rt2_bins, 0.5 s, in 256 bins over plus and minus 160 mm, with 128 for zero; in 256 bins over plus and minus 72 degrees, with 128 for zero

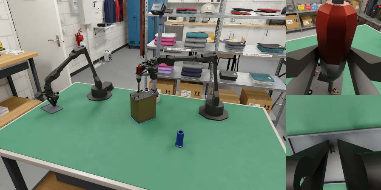R 338 -715 775, -1 -1 -100, 33 94 -1, 12. L 264 -40 1082, 83 -47 -29, -49 -87 1, 33. Camera 1341 318 1507, -85 -26 -45, -29 96 0

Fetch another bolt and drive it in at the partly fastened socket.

0 129 130 128 129 129 129 255 128 128 128 128 128 128 168
